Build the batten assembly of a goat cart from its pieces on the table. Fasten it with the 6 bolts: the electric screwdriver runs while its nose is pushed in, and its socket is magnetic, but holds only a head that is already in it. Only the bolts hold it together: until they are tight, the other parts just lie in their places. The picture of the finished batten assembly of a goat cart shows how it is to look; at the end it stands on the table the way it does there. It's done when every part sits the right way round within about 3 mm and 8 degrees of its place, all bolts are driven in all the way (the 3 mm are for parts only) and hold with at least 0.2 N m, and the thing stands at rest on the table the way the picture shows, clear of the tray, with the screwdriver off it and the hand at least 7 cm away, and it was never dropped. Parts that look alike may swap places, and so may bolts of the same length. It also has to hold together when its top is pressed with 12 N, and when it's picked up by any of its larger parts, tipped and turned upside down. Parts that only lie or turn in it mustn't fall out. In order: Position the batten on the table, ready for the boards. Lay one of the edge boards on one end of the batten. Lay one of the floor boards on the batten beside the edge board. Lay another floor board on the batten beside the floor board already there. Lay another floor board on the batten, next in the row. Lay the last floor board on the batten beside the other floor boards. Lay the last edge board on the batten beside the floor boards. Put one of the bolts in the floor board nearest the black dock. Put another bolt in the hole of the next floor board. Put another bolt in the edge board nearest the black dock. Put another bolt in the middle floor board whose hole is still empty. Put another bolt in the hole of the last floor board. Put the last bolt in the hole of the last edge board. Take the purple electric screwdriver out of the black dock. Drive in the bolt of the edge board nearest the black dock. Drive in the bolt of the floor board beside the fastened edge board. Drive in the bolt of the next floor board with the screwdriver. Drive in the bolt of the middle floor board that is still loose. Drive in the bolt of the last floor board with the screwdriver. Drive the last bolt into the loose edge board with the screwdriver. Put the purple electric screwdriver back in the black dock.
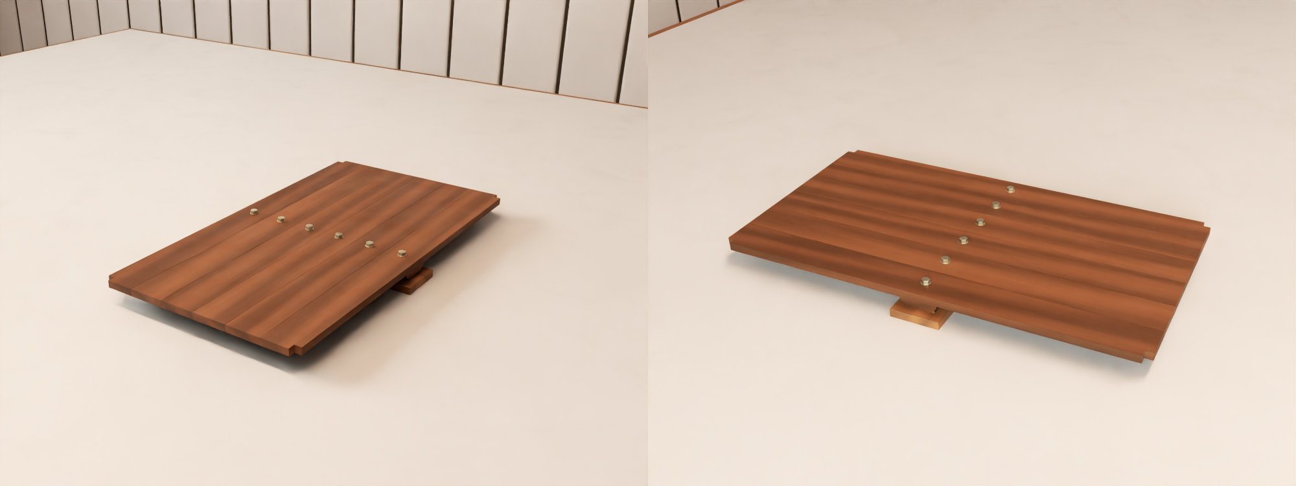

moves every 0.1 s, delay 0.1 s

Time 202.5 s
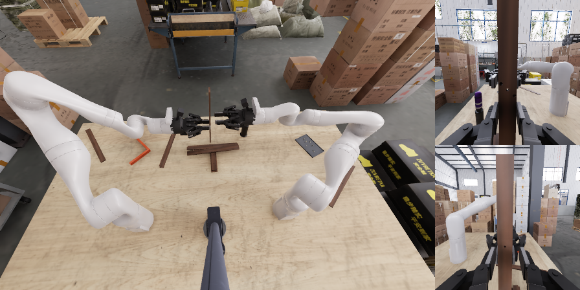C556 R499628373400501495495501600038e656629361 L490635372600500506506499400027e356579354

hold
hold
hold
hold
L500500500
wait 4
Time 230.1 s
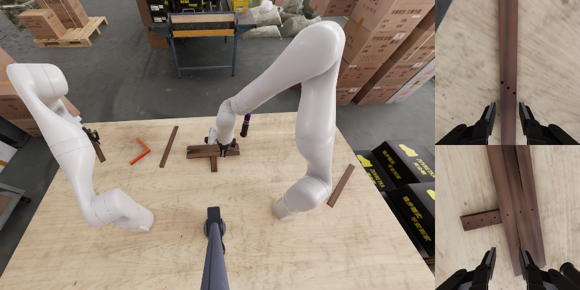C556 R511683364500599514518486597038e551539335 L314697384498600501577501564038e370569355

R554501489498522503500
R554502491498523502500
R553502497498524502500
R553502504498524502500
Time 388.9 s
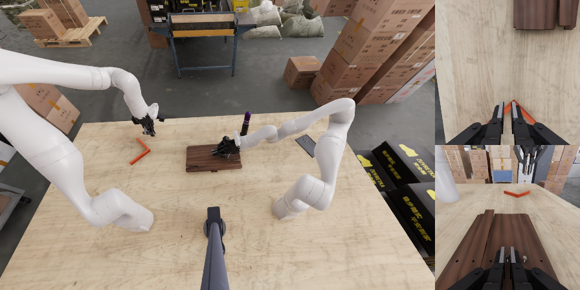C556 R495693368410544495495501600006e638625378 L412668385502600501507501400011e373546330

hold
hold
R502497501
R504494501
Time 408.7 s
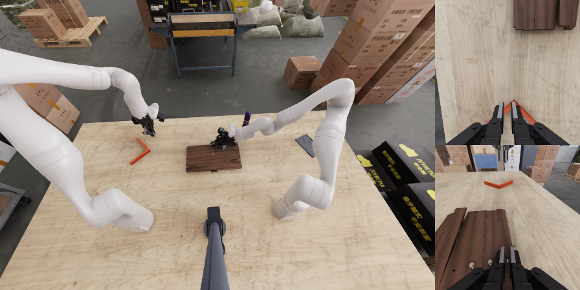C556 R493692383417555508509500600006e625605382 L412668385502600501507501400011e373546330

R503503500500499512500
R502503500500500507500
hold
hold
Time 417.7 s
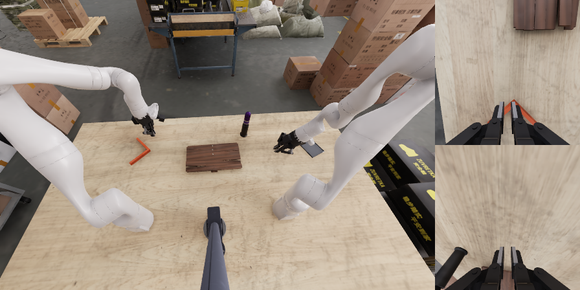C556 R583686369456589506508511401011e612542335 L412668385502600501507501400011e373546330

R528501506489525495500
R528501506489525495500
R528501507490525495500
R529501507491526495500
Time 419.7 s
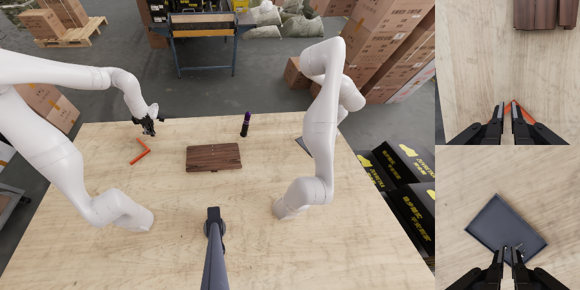C556 R642692389501600507406498535011e580564373 L412668385502600501507501400011e373546330

R500509500
R501504500
hold
hold
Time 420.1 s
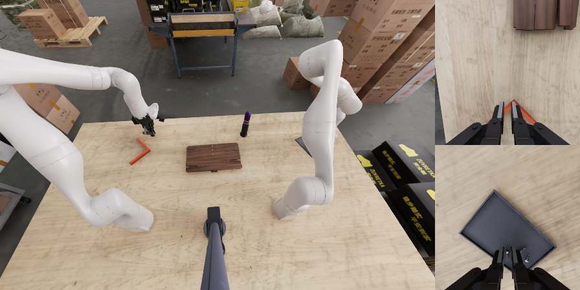C556 R643696389501600507407498537011e581566375 L412668385502600501507501400011e373546330

hold
R500500500
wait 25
R500503500500499499500
R500506500500498499500
R499507500
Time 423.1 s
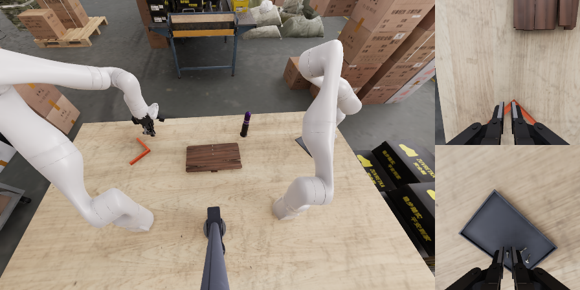C556 R643696389502600507407499536011e581566375 L412668385502600501507501400011e373546330

R501506500500499500500
hold
R500501500500500500489
hold
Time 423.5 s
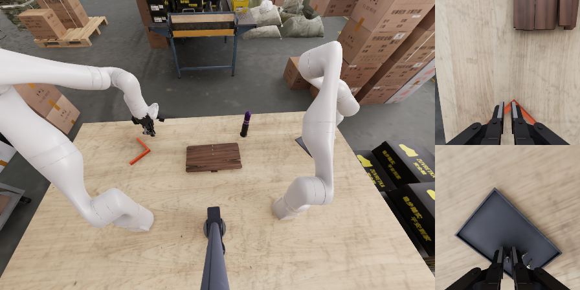C556 R643698389502600507406499535011e582567376 L412668385502600501507501400011e373546330

hold
hold
hold
hold
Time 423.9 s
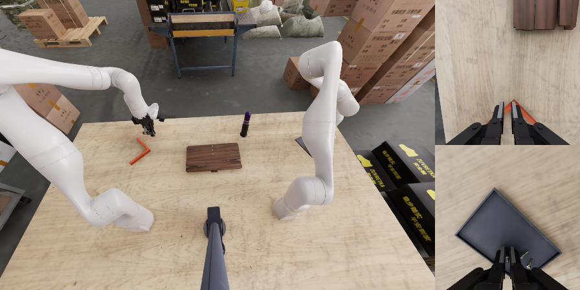C556 R643698389502600507406499535006e582567376 L412668385502600501507501400011e373546330

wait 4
Re505495496
hold
hold
hold
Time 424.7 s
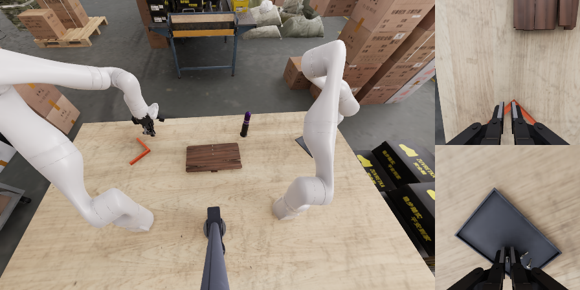C556 R643698389502600507406499535006e583566375 L412668385502600501507501400011e373546330

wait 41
R500499500
R500496499
R499490500500499500500
R498484500500497500500
R493480499500492499500
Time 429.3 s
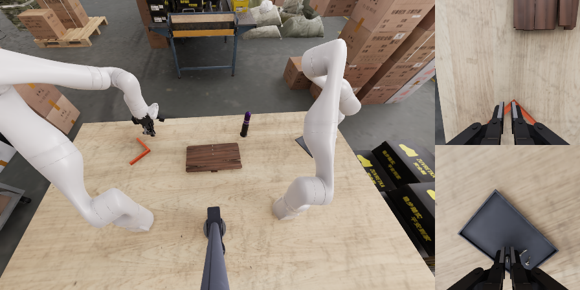C556 R643696389502600507406499534006e583565374 L412668385502600501507501400011e373546330

R486479497499486499500
R477482495499479499500
R471487494499471499500
R466492493499466498500
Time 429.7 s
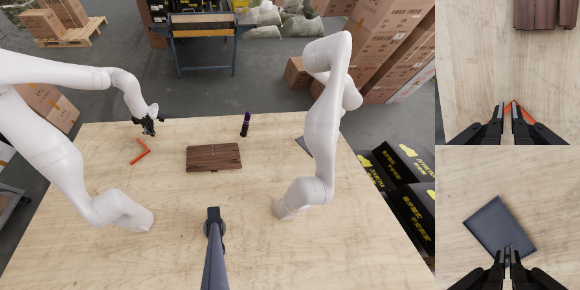C556 R634687387501600507400500504006e577555365 L412668385502600501507501400011e373546330

R464494494499464498500
R463496493499464498500
R463496493499463498500
R462497493499463499500
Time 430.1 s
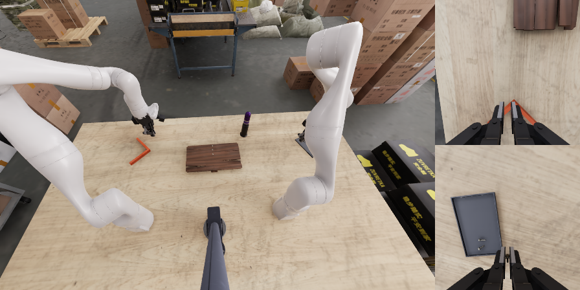C556 R620686385500600507409503459006e573549357 L412668385502600501507501400011e373546330

R463497493499464499500
R463497492499464500500
R463496493500463500500
R463497493500463501500
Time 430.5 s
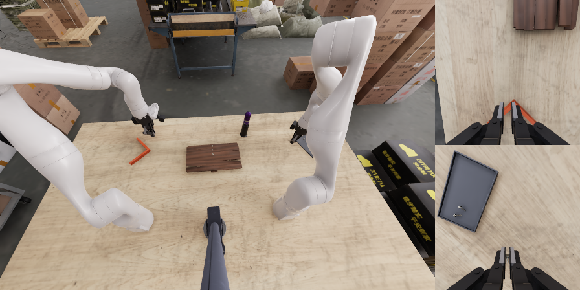C556 R603684381498600505448503414006e569541346 L412668385502600501507501400011e373546330

R463498492501464502500
R463498492501464502500
R463497493502464502500
R462497494502464503500
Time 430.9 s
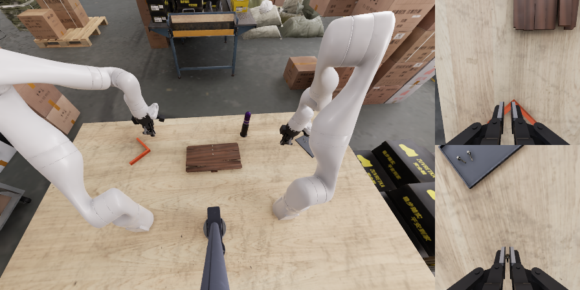C556 R589683378494600504492503400006e570538340 L412668385502600501507501400011e373546330

R463498493503464504500
R464498493503464504500
R465498493504465505500
R466498493504467505500
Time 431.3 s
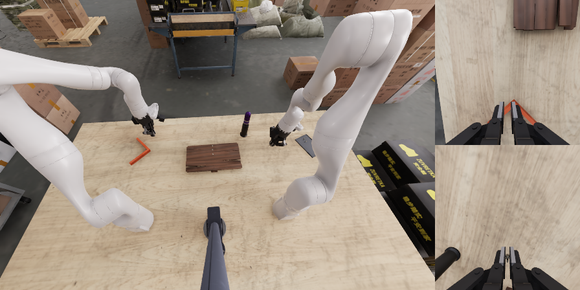C556 R574682375487599503543508410006e572535335 L412668385502600501507501400011e373546330

R467498494505468506500
R468498495505469506500
R468499495506470507500e517500501
R468499495506470507500e523501503
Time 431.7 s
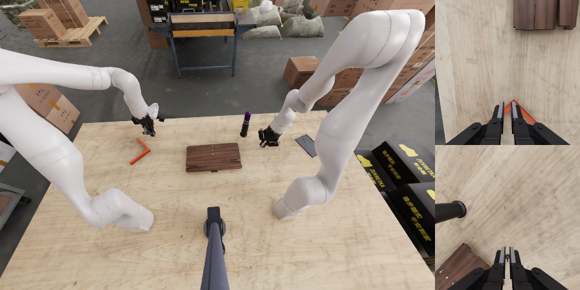C556 R560682372479598502578518440006e575535333 L412668385502600501507501400011e373546330

R469499494507471507500e528503505
R470499494508472508500e530505507
R471500493508472508500
R471500494509473508500
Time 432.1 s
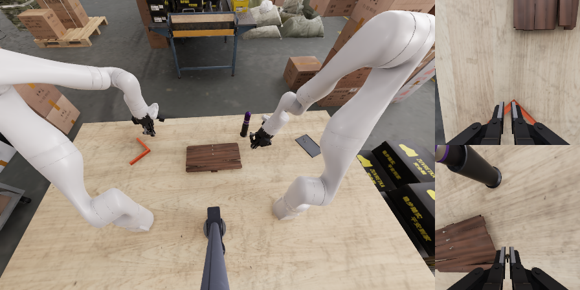C556 R548682370469595501593531480006e584535335 L412668385502600501507501400011e373546330

R471499494509474509500
R470500494510474510500
R470500495511474510500
R468500494513473510500
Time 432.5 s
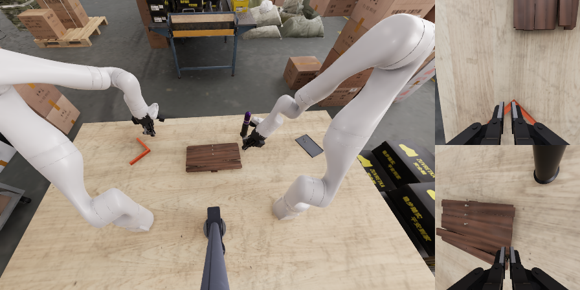C556 R536682368458591500589541522006e593539340 L412668385502600501507501400011e373546330

R467500494515471512500
R465501493516471513500
R465501494517472513500
R465501494518473513500
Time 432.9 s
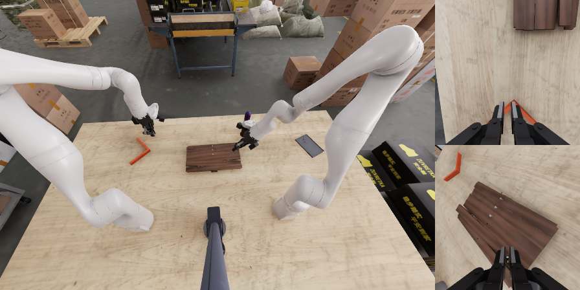C556 R522682365445583499564544563006e606548350 L412668385502600501507501400011e373546330

R466501494520473514500
R466501494521474514500
R466501493521476514500
R467502493521478514500
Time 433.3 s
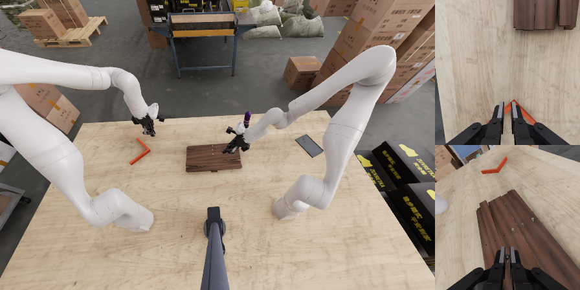C556 R506682363430571497521525594006e619571368 L412668385502600501507501400011e373546330

R470504493520481513500
R476508494516485510500
R483512496512490507500
R491515498507494504500
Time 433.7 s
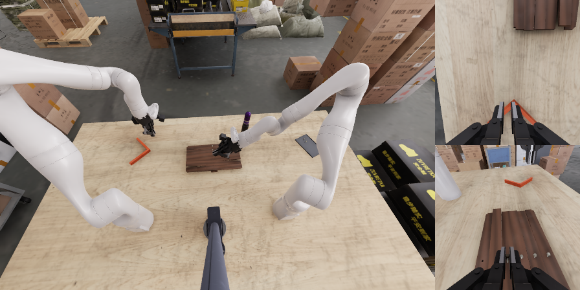C556 R496684362421561496498504600006e621586376 L412668385502600501507501400011e373546330

R496516498
R499513500
R500509500
R501505501
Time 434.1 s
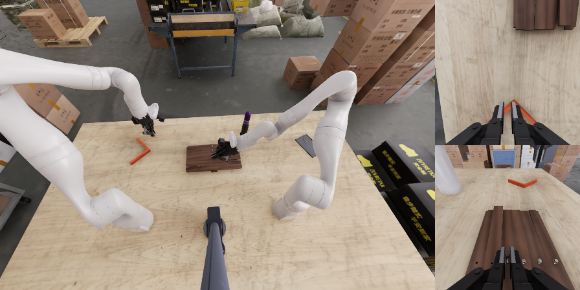C556 R494690361420559496495500600006e620596382 L412668385502600501507501400011e373546330

R500502500500500500500
hold
R500500500
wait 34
R500501500
R500503499
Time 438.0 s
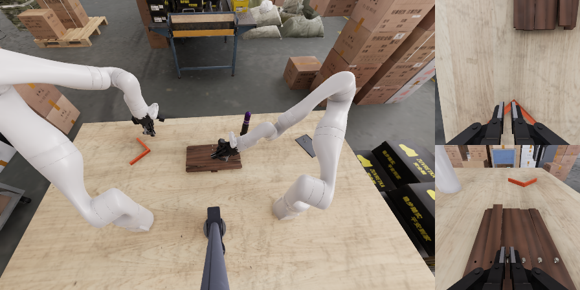C556 R494691361420560496495500600006e620597382 L412668385502600501507501400011e373546330

R500505499
hold
R500502500500500502500
R500502500500500504500
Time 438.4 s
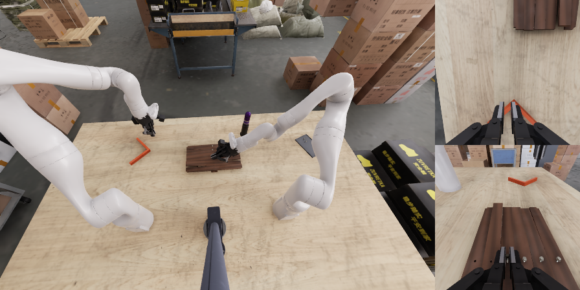C556 R494692361420559496495500600006e620599383 L412668385502600501507501400011e373546330

R501502500499500508500
R502503500499500511500
R503503500499500513500
R503503500499500510500
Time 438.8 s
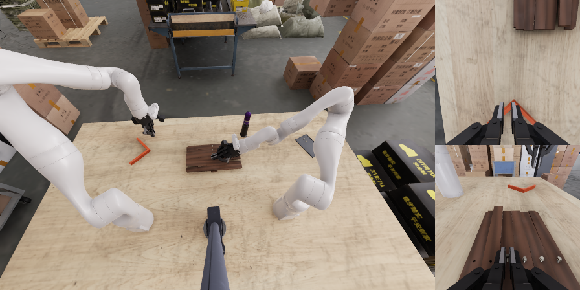C556 R495693361411546495495500600006e635621380 L412668385502600501507501400011e373546330

hold
hold
hold
R500500500
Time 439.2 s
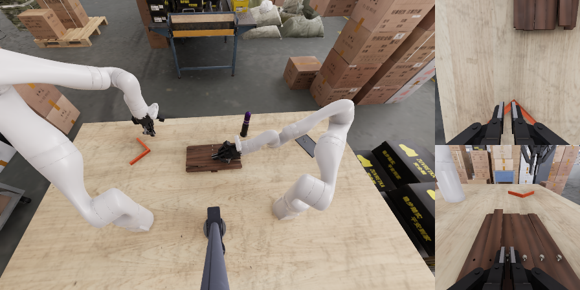C556 R495694361410543495495500600006e638627378 L412668385502600501507501400011e373546330

Re499498501
hold
hold
hold
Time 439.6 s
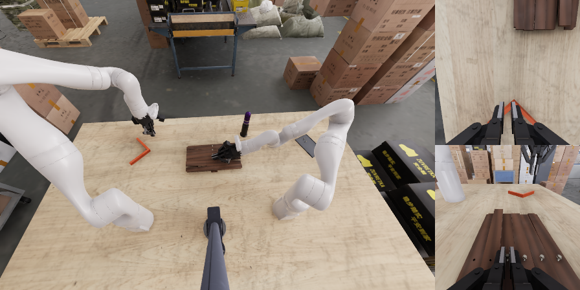C556 R495694361410543495495500600006e638626378 L412668385502600501507501400011e373546330

hold
hold
hold
hold
hold
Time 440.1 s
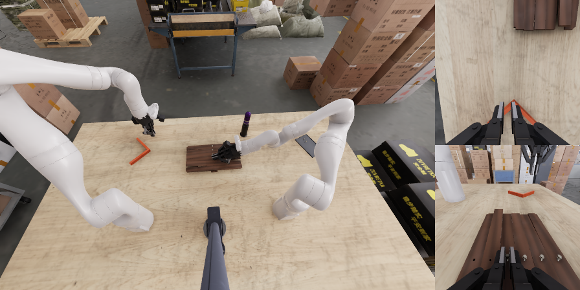C556 R495694361410543495494500600006e638626378 L412668385502600501507501400011e373546330

hold
hold
hold
hold
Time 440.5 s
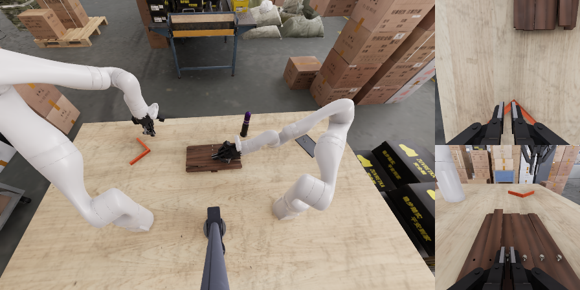C556 R495694361410543495495500600006e638626378 L412668385502600501507501400011e373546330

hold
hold
hold
hold
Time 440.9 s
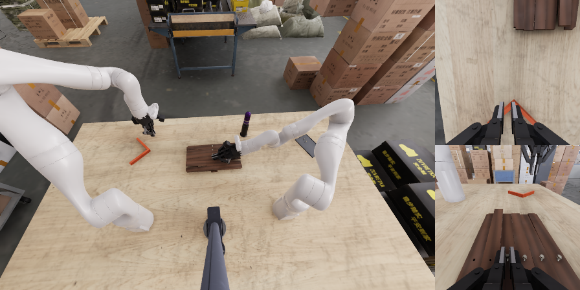C556 R495694361410543495495500600006e638626378 L412668385502600501507501400011e373546330

hold
hold
hold
hold
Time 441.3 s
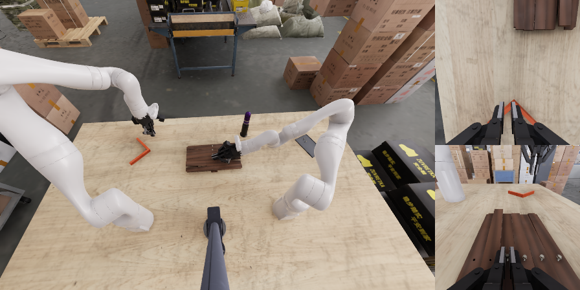C556 R495694361410543495495500600006e638626378 L412668385502600501507501400011e373546330

hold
hold
hold
hold
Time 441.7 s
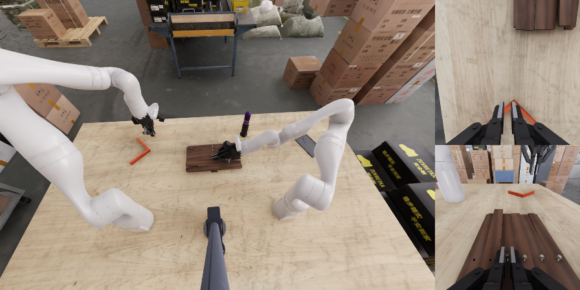C556 R495694361410543495495500600006e638626378 L412668385502600501507501400011e373546330

hold
hold
hold
hold
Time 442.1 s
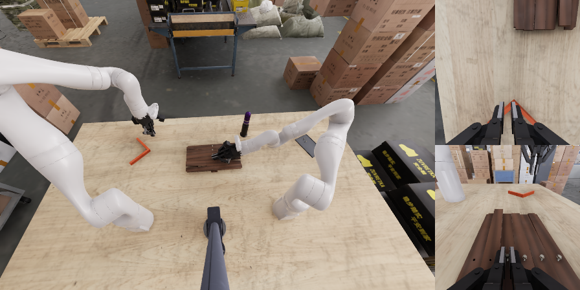C556 R495694361410543495495500600006e638626378 L412668385502600501507501400011e373546330

hold
hold
hold
hold
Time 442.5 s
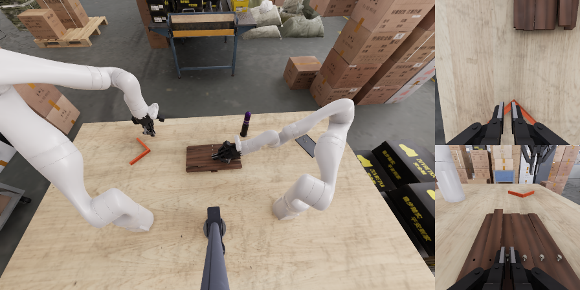C556 R495694361410543495495500600006e638626378 L412668385502600501507501400011e373546330

hold
hold
hold
hold
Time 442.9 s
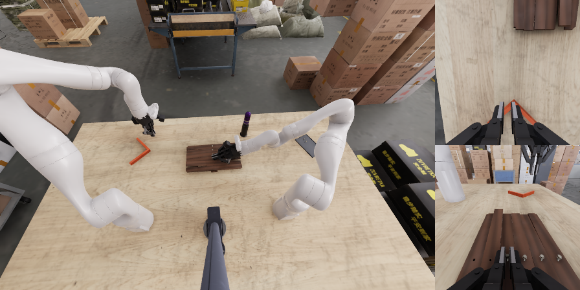C556 R495694361410543495495500600006e638626378 L412668385502600501507501400011e373546330

hold
hold
hold
hold
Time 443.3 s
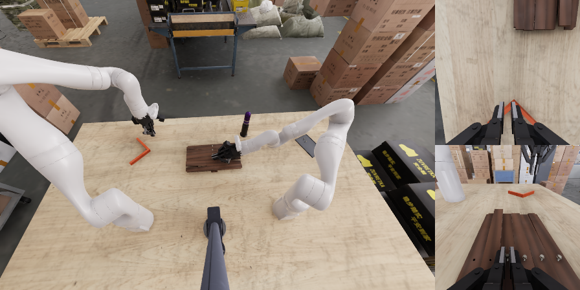C556 R495694361410543495495500600006e638626378 L412668385502600501507501400011e373546330

hold
hold
hold
hold
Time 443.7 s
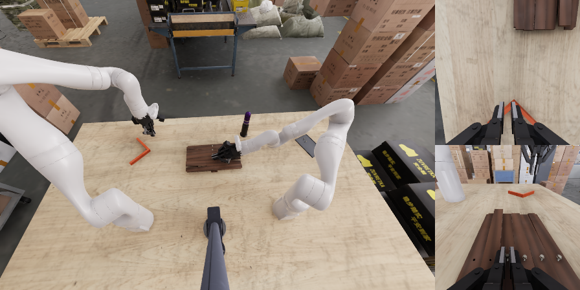C556 R495694361410543495495500600006e638626378 L412668385502600501507501400011e373546330

hold
hold
hold
hold
